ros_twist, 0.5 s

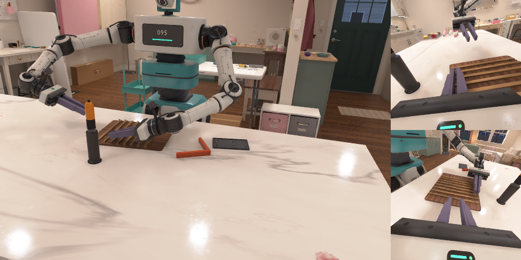R 450 -230 97, -22 87 -44, 97 24 0, 25. L 521 -52 40, 10 -95 -29, -99 -11 1, 6. Base. Camera 1454 561 495, -89 -26 -37, -30 95 4

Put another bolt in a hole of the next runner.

right_twist: {linear: {x: 0.000, y: 0.000, z: 0.000}, angular: {x: 0.00, y: 0.00, z: 0.00}}
right_gripper: {position: 0.025}
left_twist: {linear: {x: -0.002, y: -0.002, z: -0.005}, angular: {x: 0.00, y: 0.00, z: 0.00}}
left_gripper: {position: 0.000}
cmd_vel: {linear: {x: 0.000, y: 0.000}, angular: {z: 0.000}}
